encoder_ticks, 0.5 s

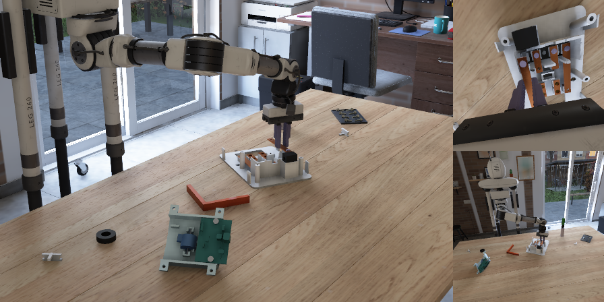R joints 1 96 -107 97 95 -73 124, 604 374 76, -1 0 -100, -50 -87 0, 15. Torso joints 655. Base. Camera 1582 -1151 779, -57 73 -37, 79 61 0
2060,3142,835,3156,3124,1222,3462,15,655,0,0,2048

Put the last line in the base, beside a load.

2061,3130,829,3152,3118,1228,3458,0,655,0,0,2048
